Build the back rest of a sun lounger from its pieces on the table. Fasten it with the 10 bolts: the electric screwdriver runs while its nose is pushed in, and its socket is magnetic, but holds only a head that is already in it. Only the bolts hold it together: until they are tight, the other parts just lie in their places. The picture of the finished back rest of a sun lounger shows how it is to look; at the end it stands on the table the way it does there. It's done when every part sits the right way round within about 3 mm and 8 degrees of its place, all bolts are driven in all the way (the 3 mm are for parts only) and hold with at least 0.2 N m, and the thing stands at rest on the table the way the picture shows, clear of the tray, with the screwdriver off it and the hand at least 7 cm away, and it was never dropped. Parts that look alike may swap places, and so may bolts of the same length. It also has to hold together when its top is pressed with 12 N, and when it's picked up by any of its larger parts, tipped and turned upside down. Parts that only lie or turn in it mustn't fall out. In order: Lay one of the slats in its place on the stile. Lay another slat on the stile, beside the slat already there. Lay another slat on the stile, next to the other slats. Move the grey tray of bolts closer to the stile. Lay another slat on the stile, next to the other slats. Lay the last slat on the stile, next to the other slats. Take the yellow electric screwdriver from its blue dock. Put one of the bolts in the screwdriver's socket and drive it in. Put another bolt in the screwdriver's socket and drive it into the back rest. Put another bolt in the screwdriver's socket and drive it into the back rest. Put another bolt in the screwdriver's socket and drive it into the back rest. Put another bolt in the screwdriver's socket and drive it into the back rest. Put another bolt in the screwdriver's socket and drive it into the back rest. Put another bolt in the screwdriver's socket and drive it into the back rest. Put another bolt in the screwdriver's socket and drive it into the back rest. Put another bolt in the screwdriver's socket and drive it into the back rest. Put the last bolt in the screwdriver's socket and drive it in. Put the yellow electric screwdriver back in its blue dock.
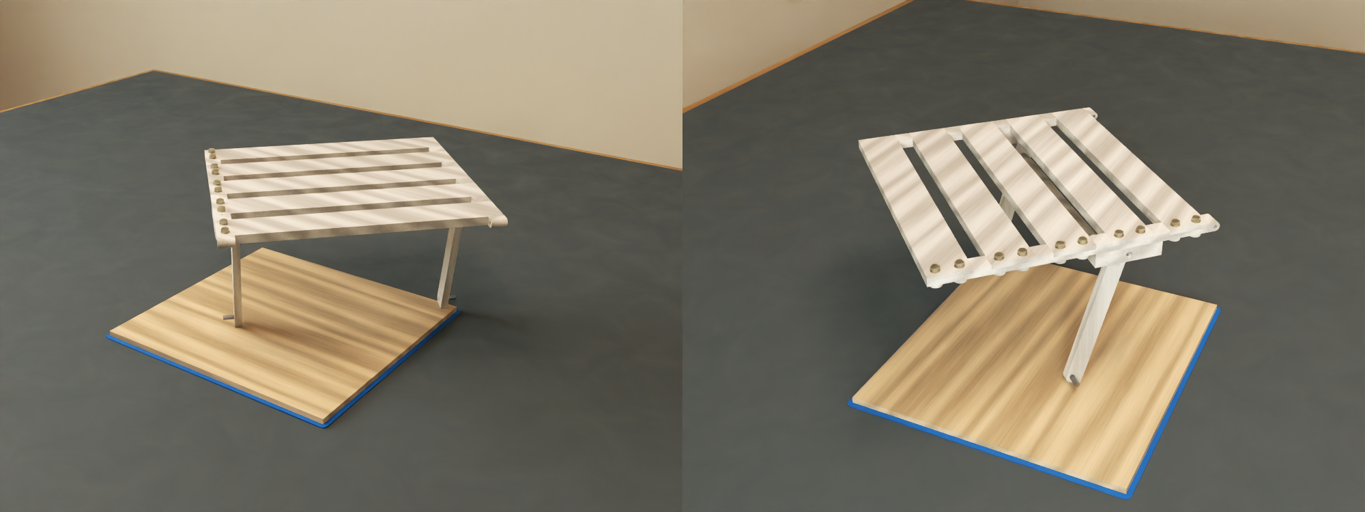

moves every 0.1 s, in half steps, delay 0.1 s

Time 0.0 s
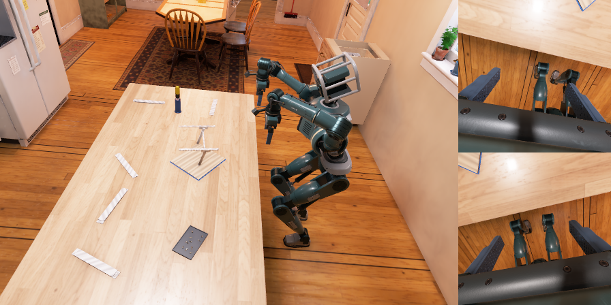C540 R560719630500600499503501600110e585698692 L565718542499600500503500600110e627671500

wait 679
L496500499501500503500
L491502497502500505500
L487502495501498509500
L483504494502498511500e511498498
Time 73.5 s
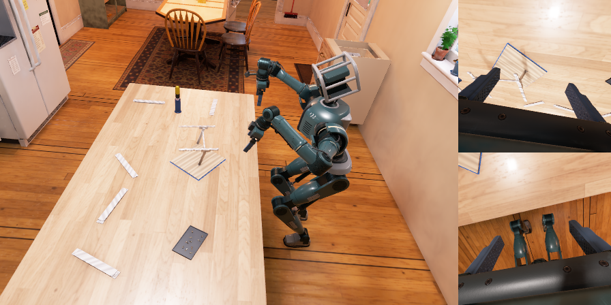C540 R560719630500600499503501600110e585698692 L541728539463592514480507402110e612705483

L490488481485494507500e500484506
L493492485488496504500
L495494490493498502500
hold
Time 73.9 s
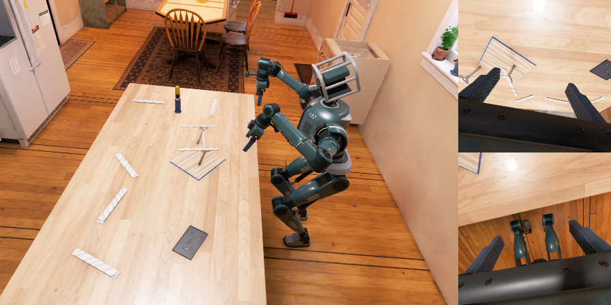C540 R560719630500600499503501600110e585698692 L539726535459591502484495401110e611702485

hold
hold
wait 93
B501498499
B502495498
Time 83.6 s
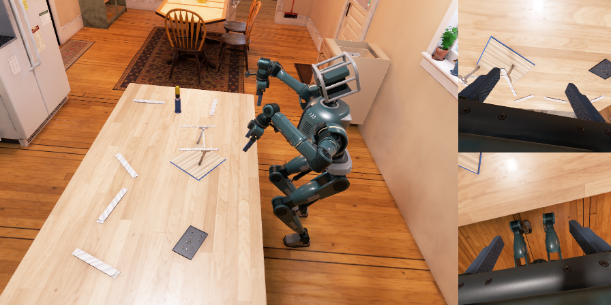C540 R560719630500600499503501600110e585698692 L539726535459591502484495401110e611702485

B503491497
B503487495
B504484494
B505482493
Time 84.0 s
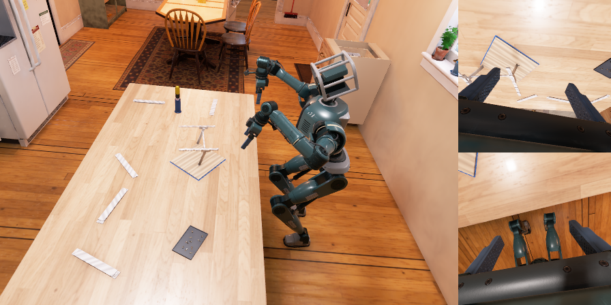C540 R560719635500600500505500600110e585698696 L537726541459591502482495402110e609702489

B507479492
B508476491
B508473490
B508471489
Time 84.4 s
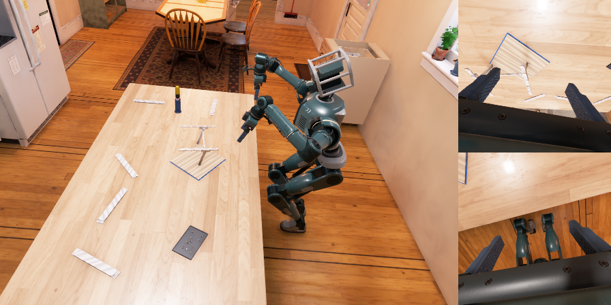C540 R557719650500600499508501600110e585698711 L532726556460591503480495402110e602702503

B509469488
B510467487
B510465487
B511463486
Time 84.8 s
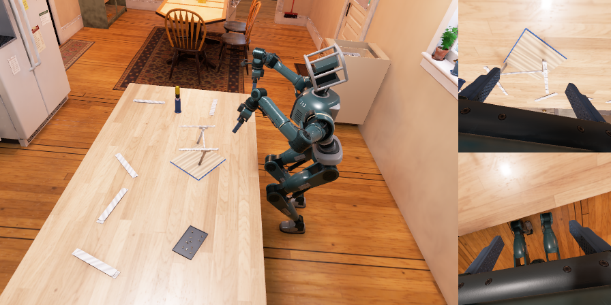C540 R556719666500600499511500599110e585698723 L527726573460591505476495403110e597702515

B511463486
B511462485
B511462485
B511461485
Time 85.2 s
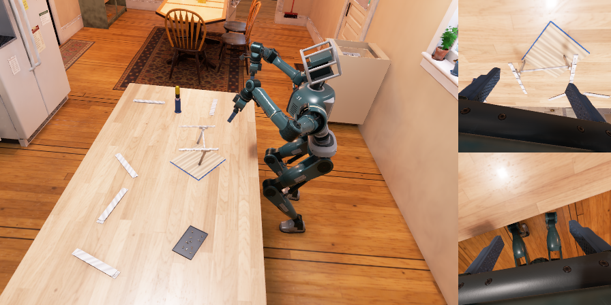C540 R554719687500600499515501599110e586698743 L522726596460591507472495404110e589702535

B512461486
B512461486
B511462485
B510463486
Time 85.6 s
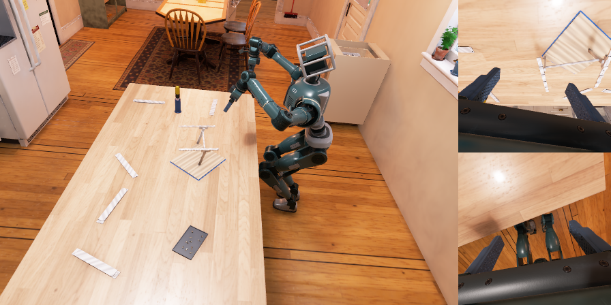C540 R554719709500600499520501598110e588698764 L517726620460591508468495405110e581702556

B510464486
B510466487
B510468488
B510469489
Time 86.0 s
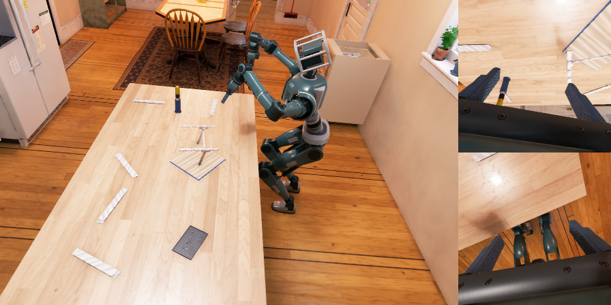C540 R555719732500600499524501597110e592698787 L514726644461591510464495407110e574702579

B509472489
B507474490
B507476491
B506480492
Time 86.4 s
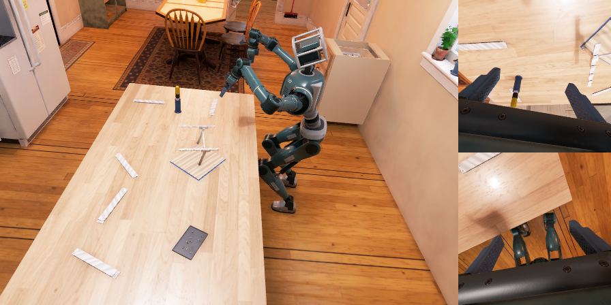C540 R556719747500600499527501596110e594698801 L512726660461591511461495408110e570702594

B505483493
B504486494
B504488496
B503491497
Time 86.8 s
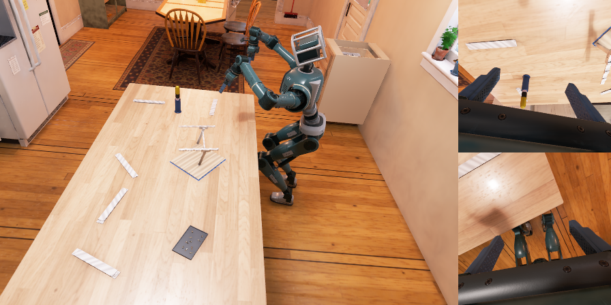C540 R556719755500600499529501596110e596698807 L512726669461591512459495409110e569702601

hold
B500499499
hold
hold
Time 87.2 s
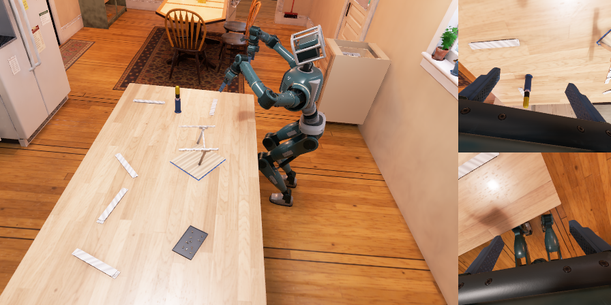C540 R557719757500600499529501596110e596698810 L511726671461591512459495409110e568702604

hold
hold
hold
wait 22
L498506506496506499500
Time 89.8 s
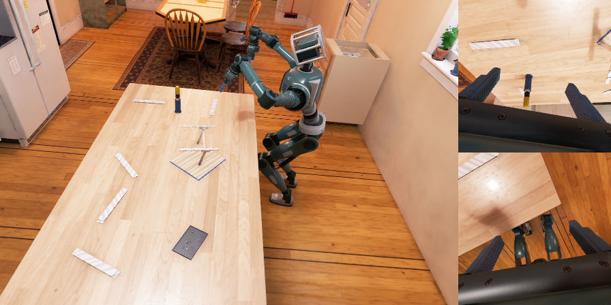C540 R556719757500600499529501596110e596698810 L511726671461591512459495409110e568702604

L496514518492514497460
L492530535488526493460
L485546554482538491460
L480558567480544491460
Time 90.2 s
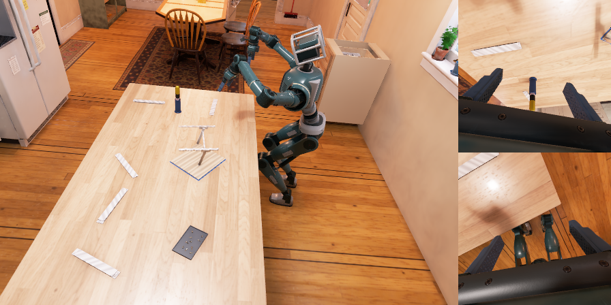C540 R557719757500600499529501596110e596698810 L510729675465593511449491415098e565702607

L477564575483544489460
L479568577484544490466
L479570575486542491500
L479572575487540489500
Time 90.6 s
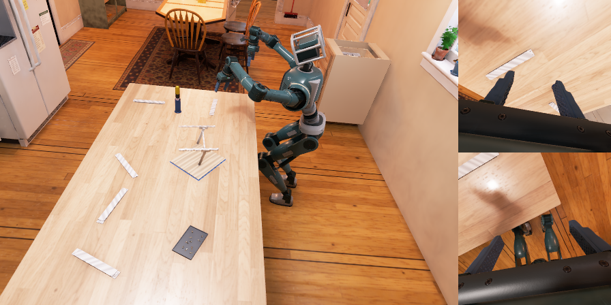C540 R556719757500600499529501596110e596698810 L505743691476597508423486438062e555702622

L477572575489540490500
L479574571491542490500e470524583
L479578569491544490500
L482580562491544488500
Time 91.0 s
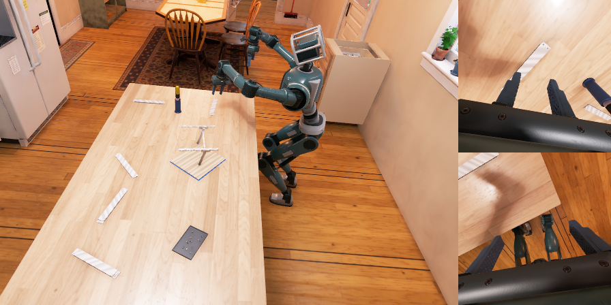C540 R556719757500600499529501596110e596698810 L500761709488599504405490471046e545709645

L486586557492546487500
L489582543493540489500
L492576527496532492500
L496558516498522495500
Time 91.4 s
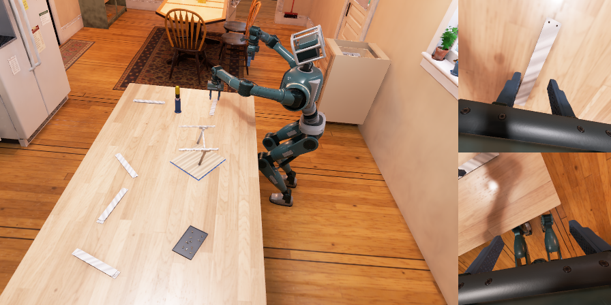C540 R556719757500600499529501596110e596698810 L497777719498600501400498499046e543718658

L499536508499512497500
L499516502
L500506500
hold
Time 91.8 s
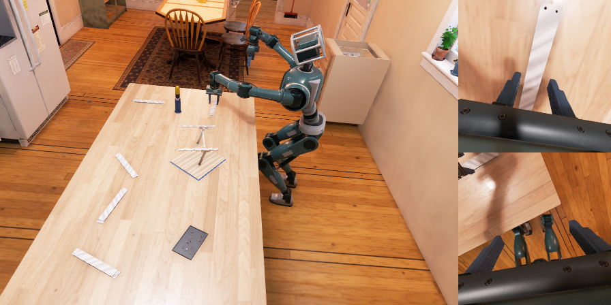C540 R556719757500600499529501596110e596698810 L497786721501600500401501511046e542723662

hold
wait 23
L500504500
L500514500
L502522501
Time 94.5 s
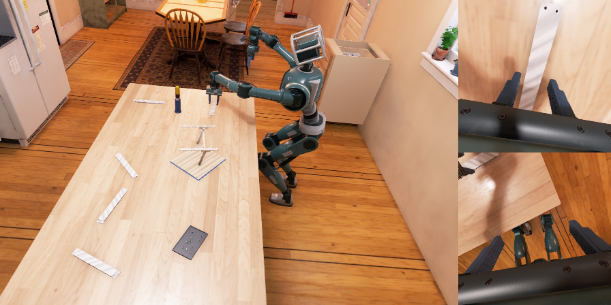C540 R557719757500600499529501596110e596698810 L497787721501600500401501510046e542724662

L502524501
L499524502
L499520502
L500514500
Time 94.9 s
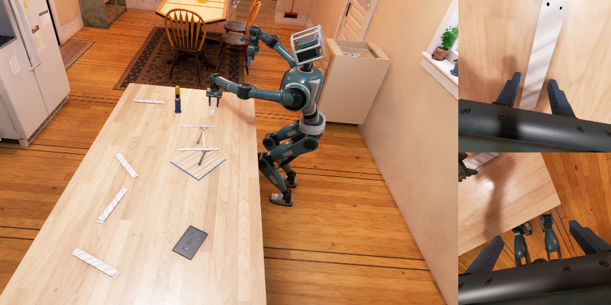C540 R557719757500600499529501596110e596698810 L497792721501600500401501510046e542726663

L501508498
L501506498
hold
hold
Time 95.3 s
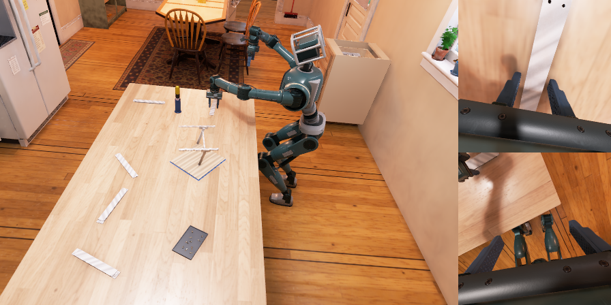C540 R556719757500600499529501596110e596698810 L497794721501600500401501510046e542727663

L500500500500500500474
hold
hold
hold
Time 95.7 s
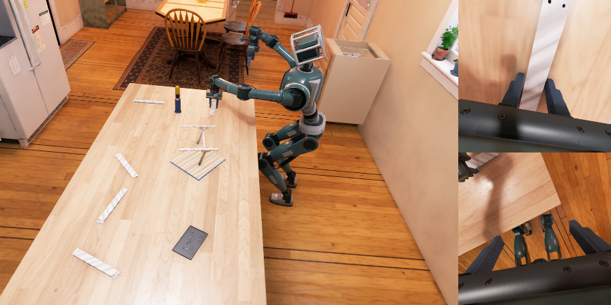C540 R556719757500600499529501596110e596698810 L497794721501600500401501510031e542727663

hold
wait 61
L500496500
L500488500
L499470497
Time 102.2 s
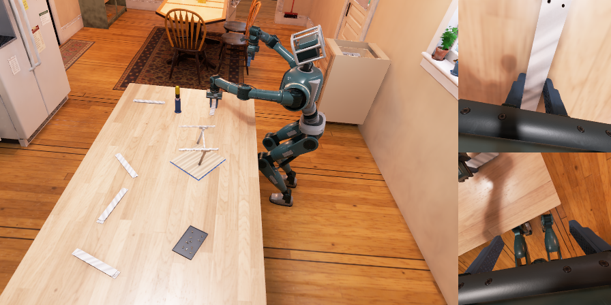C540 R556719757500600499529501596110e596698810 L497793721501600500401501510030e542726663

L499450491
L499434478501498503500
L498426463501496503500
L498424446499496502500
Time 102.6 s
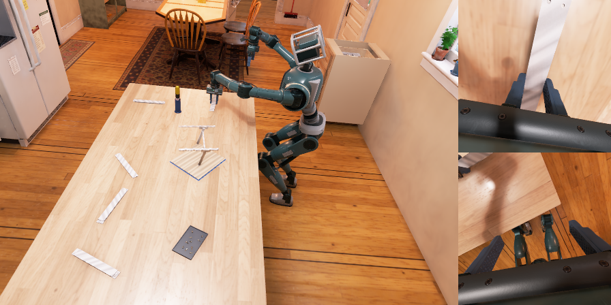C540 R556719757500600499529501596110e596698810 L497782718499600500400499509030e542721659

L500430434499496502500
L503438422499494502500
L501444415499494502500
L498448410501496503500e521472425
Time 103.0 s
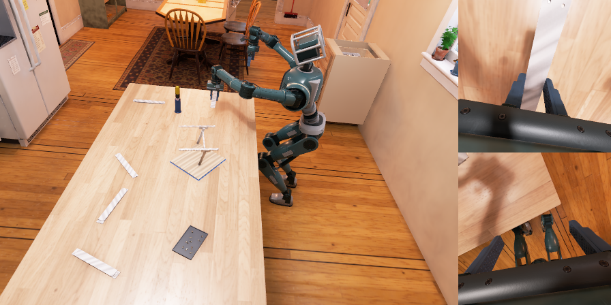C540 R556719757500600499529501596110e596698810 L497767703497600500400497505030e544714645

L498456410501496503500
L500460406
L499462408500496500500
L497462408499496502500
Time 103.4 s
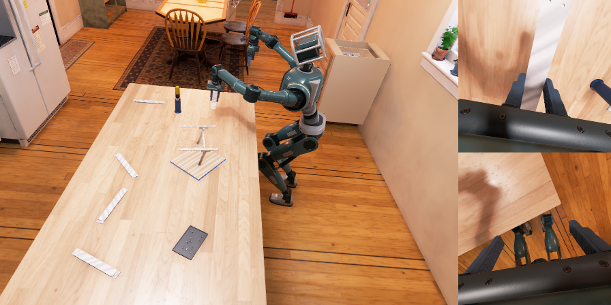C540 R556719757500600499529501596110e596698810 L497757682495600501400495503030e550709628

L500466404499496502500
L501468403499496502500
L500470400499496502500
L499472402499496502500
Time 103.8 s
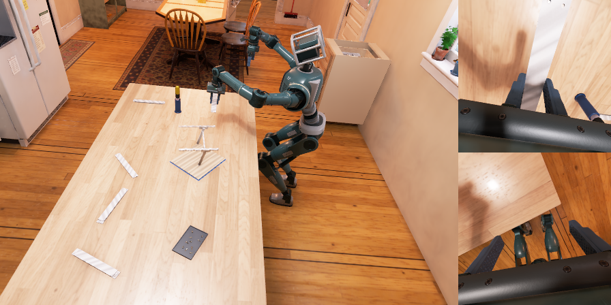C540 R556719757500600499529501596110e596698810 L498750661493600501400493500030e557709615

L499476402499496502500e536500453
L499478402501496503500
L497482401501496503500
L498486399499496502500
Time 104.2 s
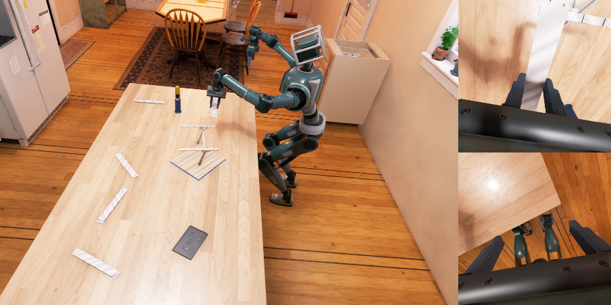C540 R557719757500600499529501596110e596698810 L498744637491600502400491496030e566710602

L498488399499494502500
L499490402499494504500
L499496397499496504500
L501506398501496503500
